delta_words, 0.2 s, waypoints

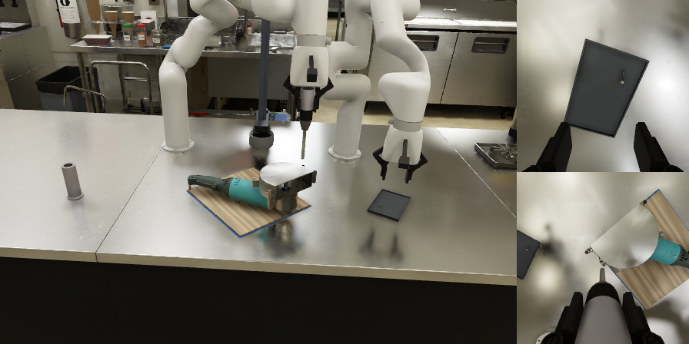R 144 354 1049, 0 98 -18, -100 1 5, 38. L 428 563 1032, 0 100 -1, -97 0 24, 60. Camera 674, 1 48 88, 100 -3 0

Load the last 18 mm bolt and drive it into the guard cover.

R up 1 close 38 L left 4 down 3 near 3 tipnear 1 ccw 13 tipleft 1
